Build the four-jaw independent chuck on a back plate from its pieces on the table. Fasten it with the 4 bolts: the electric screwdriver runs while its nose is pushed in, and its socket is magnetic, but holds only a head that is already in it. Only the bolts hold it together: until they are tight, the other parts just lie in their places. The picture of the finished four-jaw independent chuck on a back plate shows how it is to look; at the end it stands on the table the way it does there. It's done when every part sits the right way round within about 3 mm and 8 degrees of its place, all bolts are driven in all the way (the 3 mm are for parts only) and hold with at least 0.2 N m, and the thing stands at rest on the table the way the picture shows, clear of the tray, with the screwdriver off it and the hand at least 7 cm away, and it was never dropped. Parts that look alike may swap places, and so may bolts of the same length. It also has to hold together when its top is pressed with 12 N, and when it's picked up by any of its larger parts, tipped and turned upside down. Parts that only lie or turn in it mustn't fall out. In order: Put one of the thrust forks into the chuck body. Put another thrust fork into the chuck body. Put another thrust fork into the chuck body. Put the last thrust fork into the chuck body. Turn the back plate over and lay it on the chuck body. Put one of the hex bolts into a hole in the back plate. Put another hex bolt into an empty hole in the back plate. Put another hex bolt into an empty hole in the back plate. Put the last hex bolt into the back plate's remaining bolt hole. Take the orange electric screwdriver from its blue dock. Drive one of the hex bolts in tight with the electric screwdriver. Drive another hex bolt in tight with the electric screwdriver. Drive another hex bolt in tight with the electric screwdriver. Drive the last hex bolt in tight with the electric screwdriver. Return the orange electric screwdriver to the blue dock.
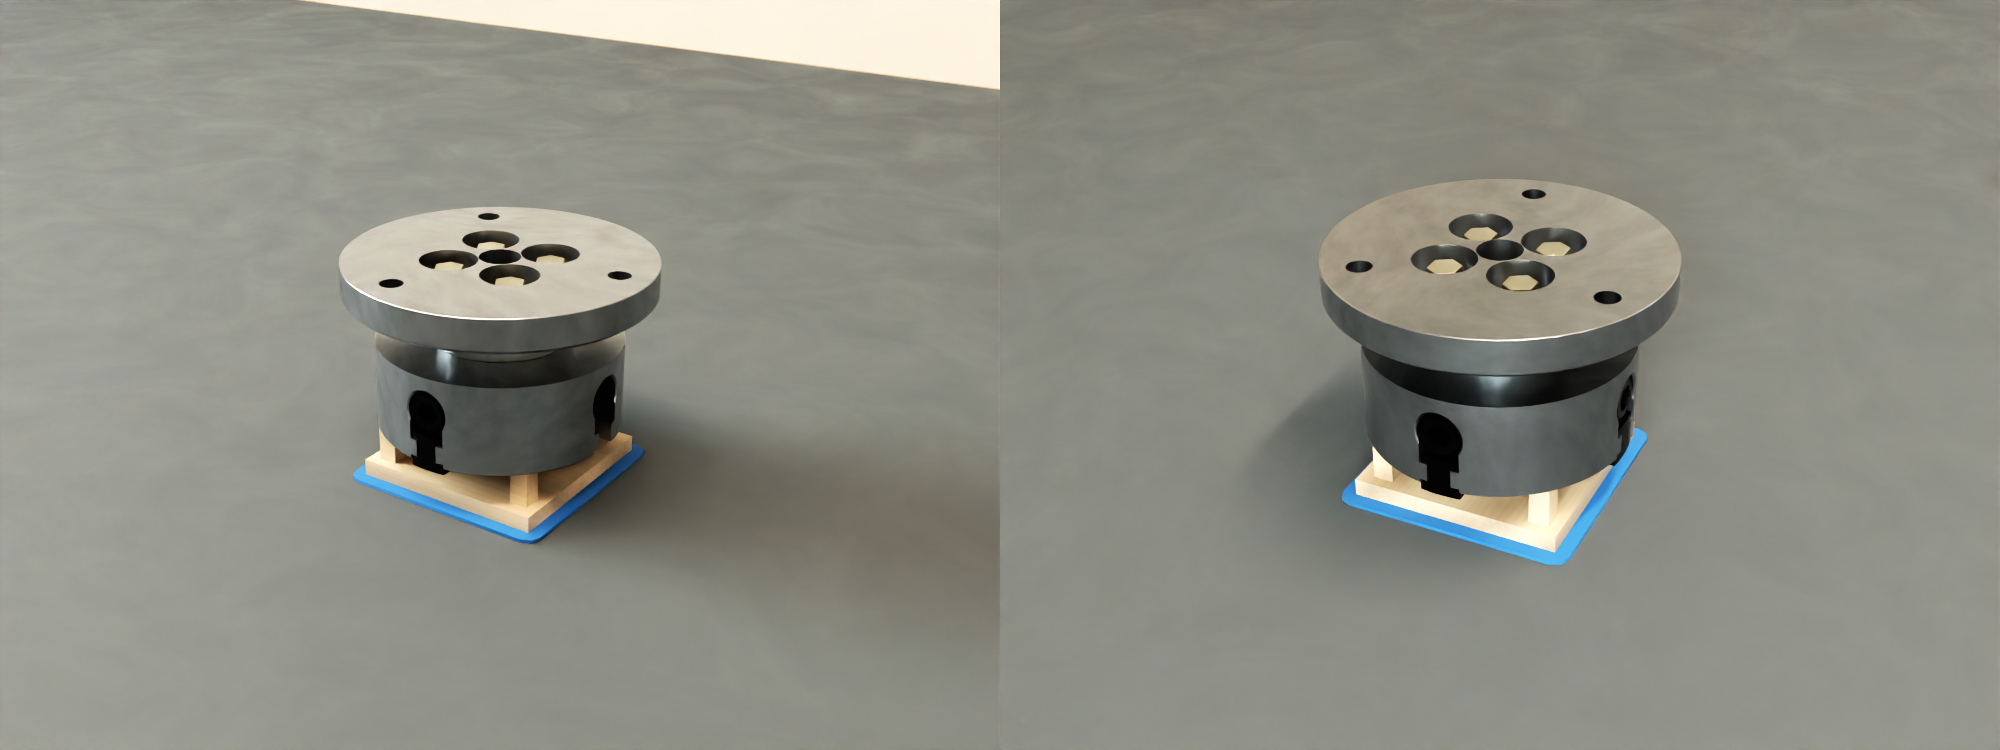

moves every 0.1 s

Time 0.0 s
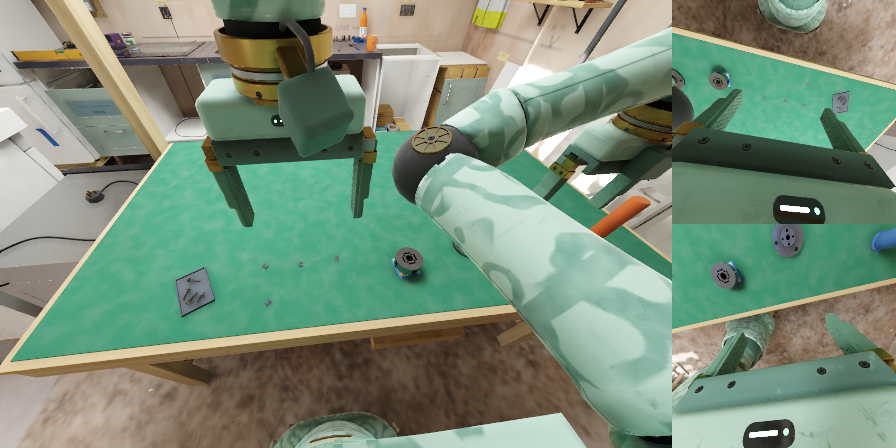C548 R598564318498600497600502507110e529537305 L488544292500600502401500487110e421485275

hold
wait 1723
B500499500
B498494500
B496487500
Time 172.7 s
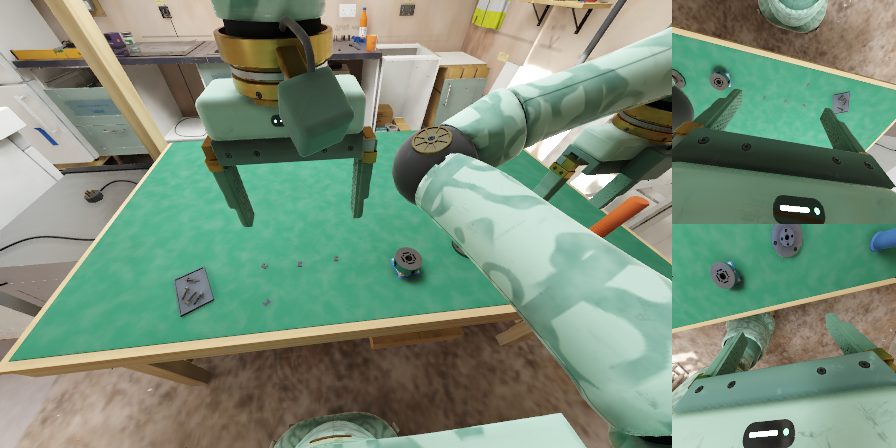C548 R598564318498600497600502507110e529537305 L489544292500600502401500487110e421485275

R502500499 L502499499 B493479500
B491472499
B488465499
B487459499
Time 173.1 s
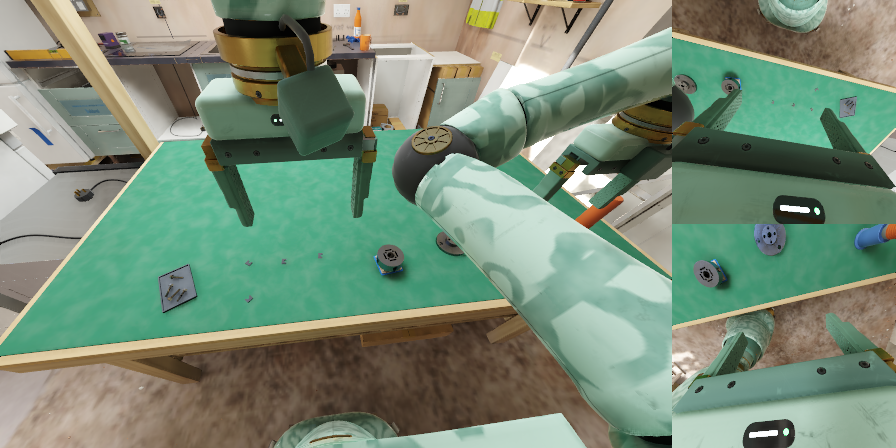C548 R598564318498600497600502507110e527537306 L489544292500600502401500487110e419485275

B486455499
B485453499
B484451499
B483449499
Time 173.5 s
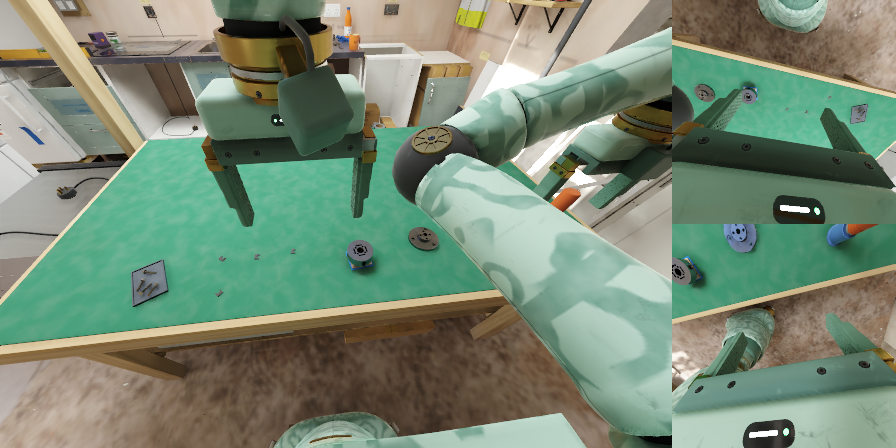C548 R598564318498600497600502507110e526537306 L488544292500600502401500487110e419485276

B484451499
B485453499
B487458499
B488462499
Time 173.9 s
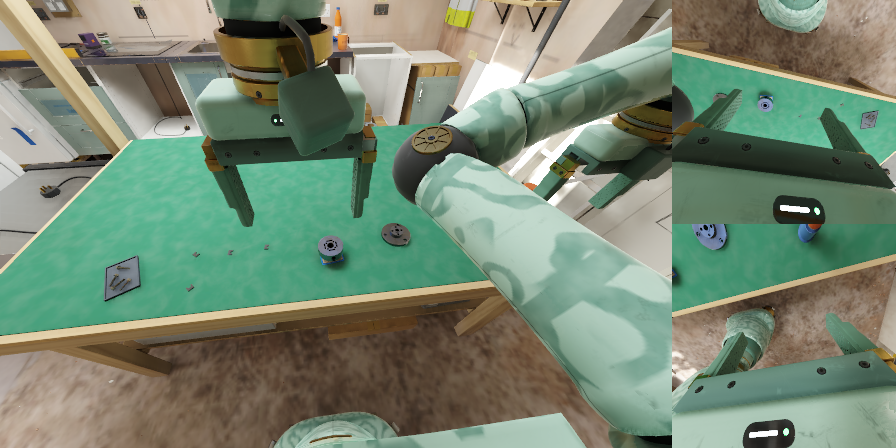C548 R598564318498600497600502507110e526537306 L488544292500600502401500487110e419485275

B489468499
B491475500
B495483500
B497490500
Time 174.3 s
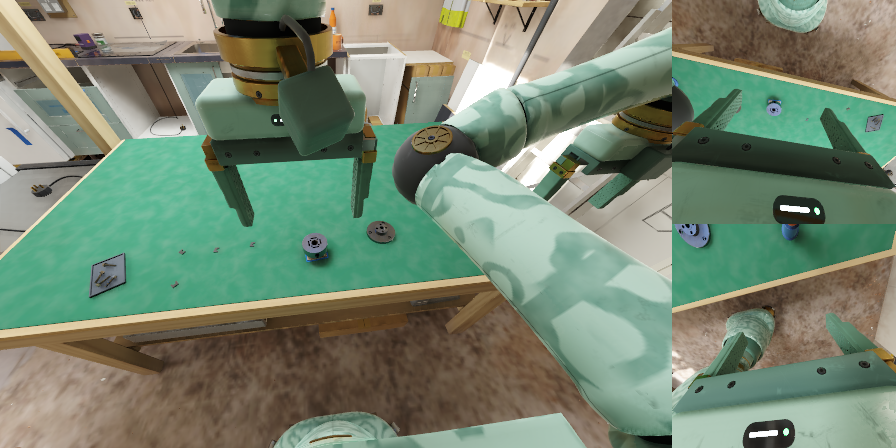C548 R598564318498600497600502507110e528537306 L488544292499600502401500487110e420485275

hold
hold
hold
hold
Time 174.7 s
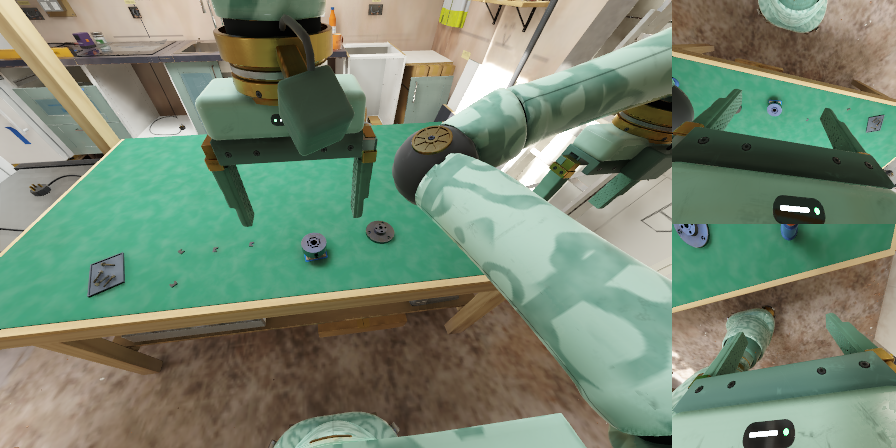C548 R598564318498600497600502507110e529537306 L488544292500600502401500487110e421485275

hold
hold
hold
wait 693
L499501501500501500500
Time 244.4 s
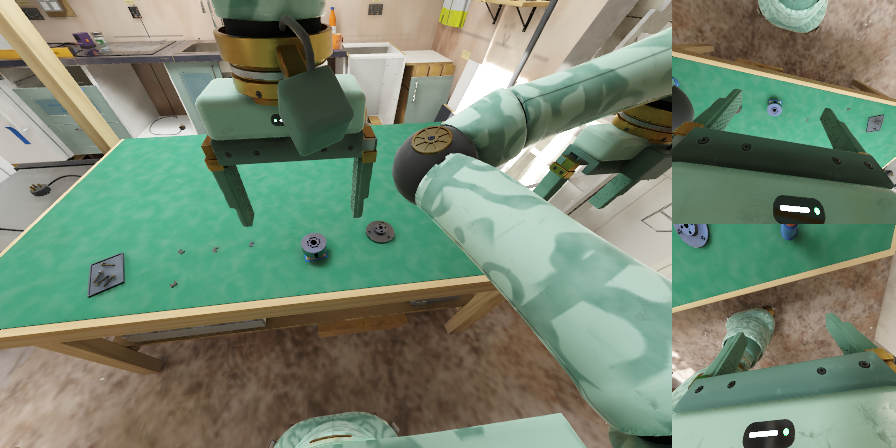C548 R598564318498600497600502507110e529537305 L488544292500600502401500487110e421485275

L497505503500503500500
L492511508500507500460
L487518513500512500460
L482525519500515500460
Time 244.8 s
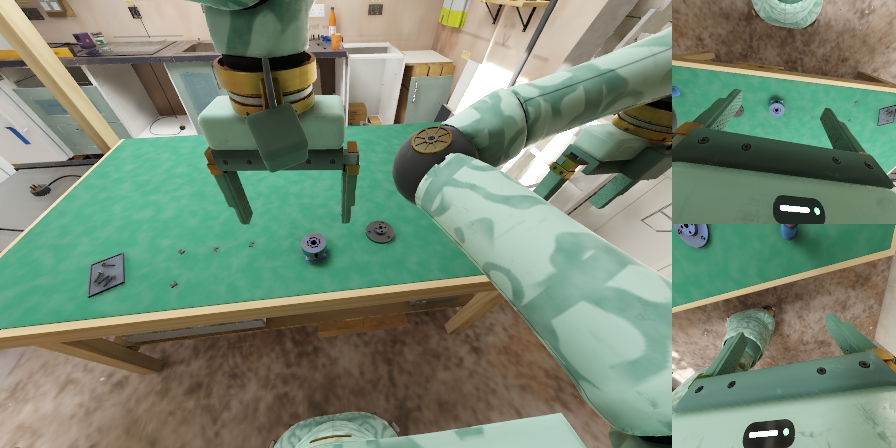C548 R598564318498600497600502507110e529537306 L484549296500600502400500500110e418490278

L477531524500518500500
L474534527500521500500
L472533526501522500500
L471532525501521500460
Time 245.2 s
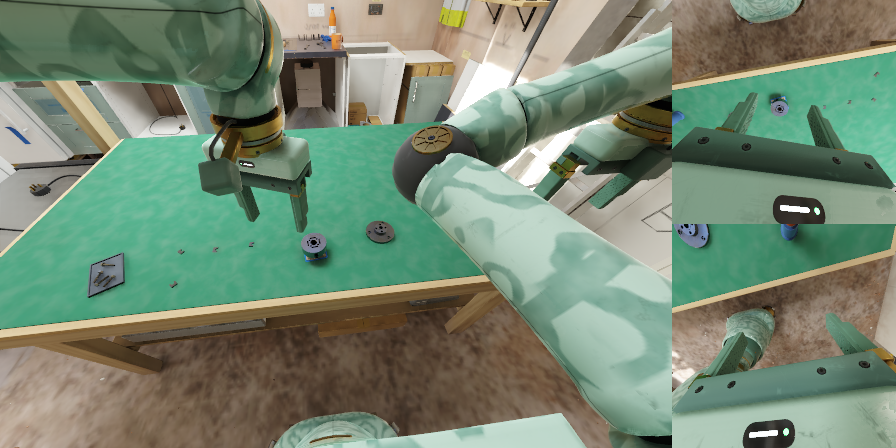C548 R598564318498600497600502507110e529537305 L473563308501600502404500529070e409504284

L472533526501521500466
L473534528501521501500
L475535528501521501500
L475535527501521500500
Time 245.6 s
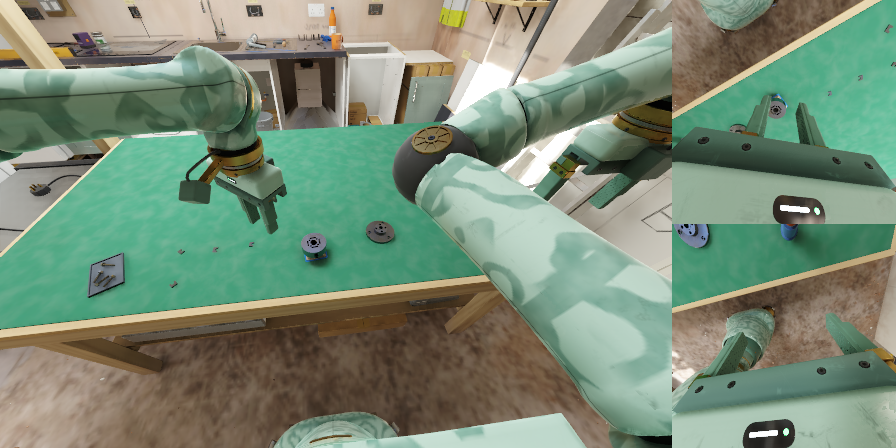C548 R598564318498600497600502507110e529537305 L462578320501600501418500557036e402520286

L475536526500522500500
L474536525500522500500
L474537525501521500500
L473538525501521500500
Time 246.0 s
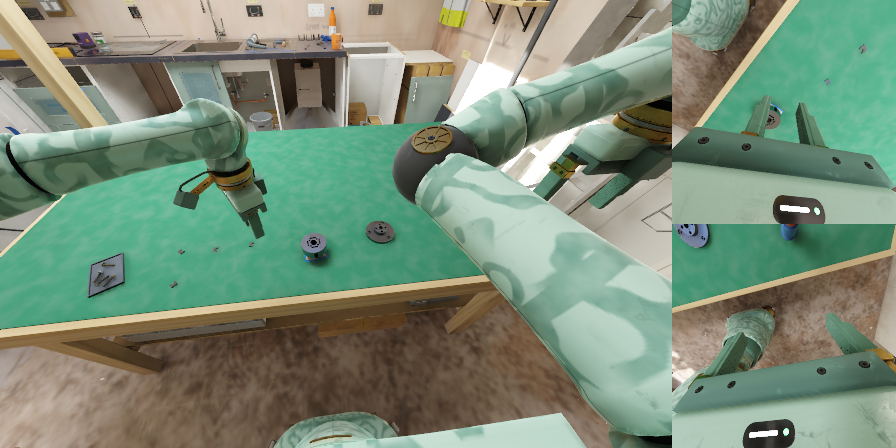C548 R598564318498600497600502507110e529537305 L452593332502600500439501579036e398535286

L473536526501521500500
L474535527501521500500
L473536527501522500500
L474535525501521500500
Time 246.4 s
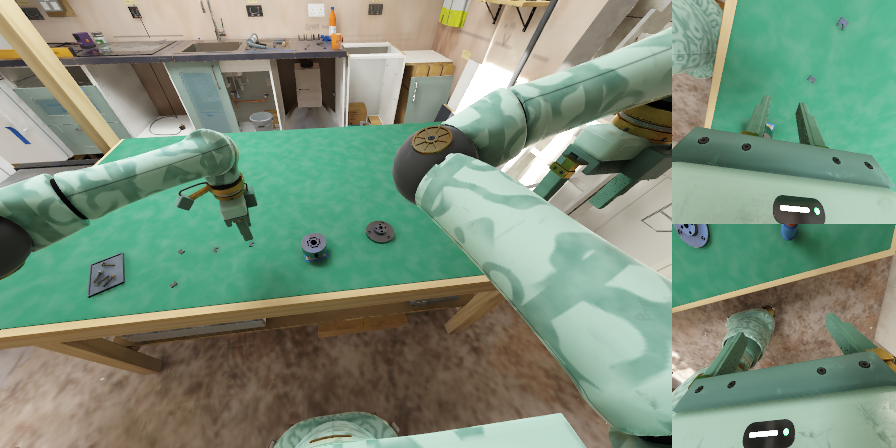C548 R598564318498600497600502507110e529537305 L441609343502600499467501594036e398548285

L475535525502521500500
L477534525502520500500
L481533522501517500500
L486532518501512500500
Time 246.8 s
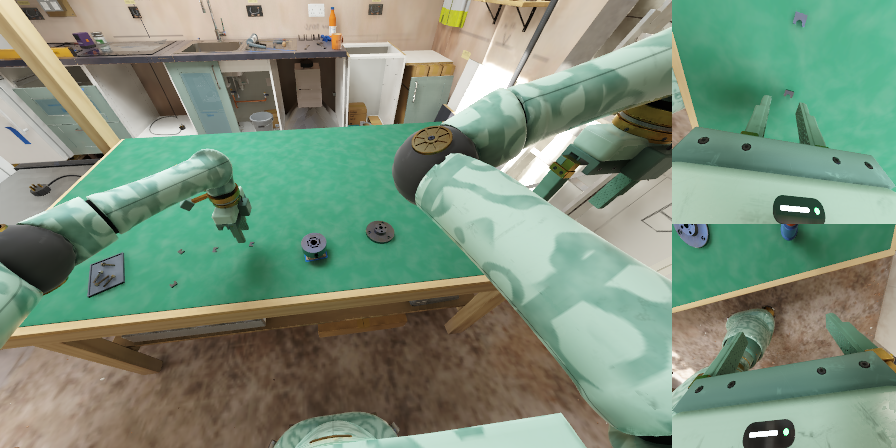C548 R598564318498600497600502507110e529537305 L432623353502600499493502600036e403557286

L492528511502508500500
L497521506502504500500
L500514502
L501508500
